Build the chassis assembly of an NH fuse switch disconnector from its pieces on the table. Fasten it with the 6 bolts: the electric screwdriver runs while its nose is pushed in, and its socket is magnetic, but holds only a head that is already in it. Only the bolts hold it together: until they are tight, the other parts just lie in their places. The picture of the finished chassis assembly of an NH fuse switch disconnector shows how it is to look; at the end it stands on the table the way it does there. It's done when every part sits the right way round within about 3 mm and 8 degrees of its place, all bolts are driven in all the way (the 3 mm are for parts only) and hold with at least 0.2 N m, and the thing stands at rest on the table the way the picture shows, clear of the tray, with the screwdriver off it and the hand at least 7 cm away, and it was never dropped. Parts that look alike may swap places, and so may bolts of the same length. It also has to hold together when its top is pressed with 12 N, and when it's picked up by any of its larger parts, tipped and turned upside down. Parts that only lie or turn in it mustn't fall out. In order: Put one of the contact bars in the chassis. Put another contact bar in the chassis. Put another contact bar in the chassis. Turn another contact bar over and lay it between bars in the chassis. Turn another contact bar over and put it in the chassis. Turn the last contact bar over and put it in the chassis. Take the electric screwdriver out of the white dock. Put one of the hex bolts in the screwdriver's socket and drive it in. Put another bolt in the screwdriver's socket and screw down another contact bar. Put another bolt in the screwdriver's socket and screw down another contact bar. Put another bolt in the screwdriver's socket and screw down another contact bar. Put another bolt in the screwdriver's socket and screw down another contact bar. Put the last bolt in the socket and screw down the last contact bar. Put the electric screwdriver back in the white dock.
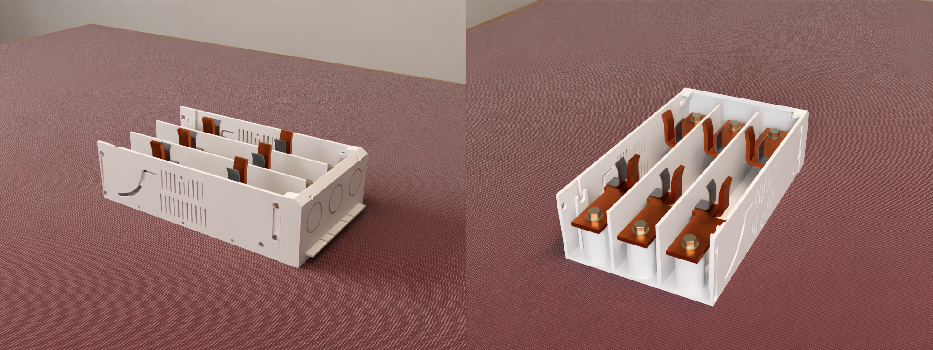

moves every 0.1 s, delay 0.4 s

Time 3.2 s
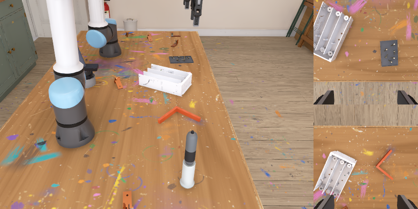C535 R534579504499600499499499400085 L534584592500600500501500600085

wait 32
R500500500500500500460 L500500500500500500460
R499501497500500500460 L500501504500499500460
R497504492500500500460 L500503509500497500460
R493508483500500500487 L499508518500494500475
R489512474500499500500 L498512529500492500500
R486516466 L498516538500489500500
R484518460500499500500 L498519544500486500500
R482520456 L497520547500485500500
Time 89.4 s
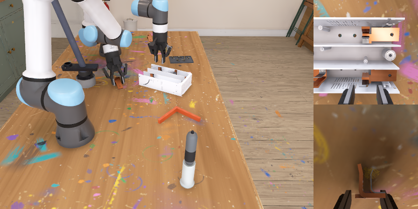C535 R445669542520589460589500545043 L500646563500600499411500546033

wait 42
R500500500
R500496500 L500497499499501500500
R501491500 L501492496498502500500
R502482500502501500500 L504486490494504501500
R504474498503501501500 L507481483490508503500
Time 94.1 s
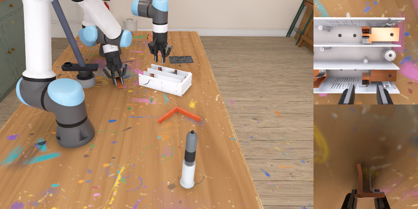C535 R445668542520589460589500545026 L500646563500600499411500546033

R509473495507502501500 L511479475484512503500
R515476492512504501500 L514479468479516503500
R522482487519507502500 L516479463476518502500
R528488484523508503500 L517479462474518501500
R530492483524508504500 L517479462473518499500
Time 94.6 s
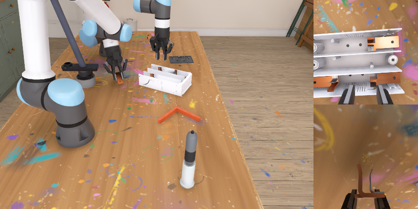C535 R447660541519591464590499544026 L502639557497599488416504554033

R530493482525509504500 L517480462472517497500
R530493482525510506500 L517481461472515496500
R531493482525509507500 L516482462473514495500
R531493482524509508500 L512487464477511495500
R532493482524509509500 L508494467481507496500
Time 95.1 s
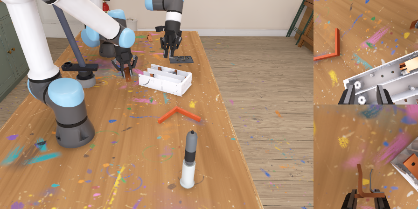C535 R460652533510600500595491529026 L511628537486585449438533571033

R531493483524508511500 L502501474488504498500
R531492482524507512500 L499506481493502499500
R530492482523507513500 L498506488
R531492482523506514500 L499505494
R532492482523505514500 L499502497
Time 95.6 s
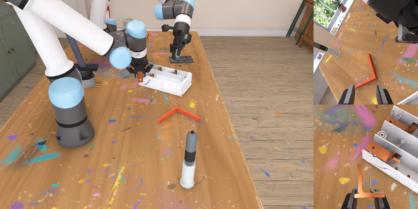C535 R476649525499591540599496509026 L518621519479562424455563564033

R532491481523505515500
R530491482522504516500
R530492482522502516500
R526493485519500514500
R522494487516500513500
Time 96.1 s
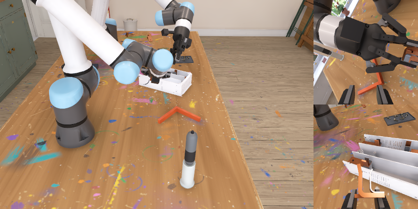C535 R495644514486559580597522500026 L517623513478557421457567561033

R514496492511500509500
R507499495507499505500
R502500499
R501500500501499501500
hold
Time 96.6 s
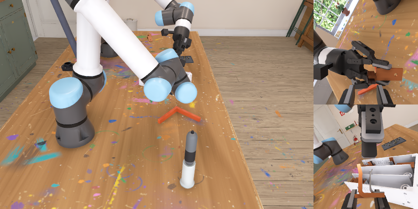C535 R509639505480524595589546507026 L517623513478557421457567560033

hold
hold
hold
hold
hold
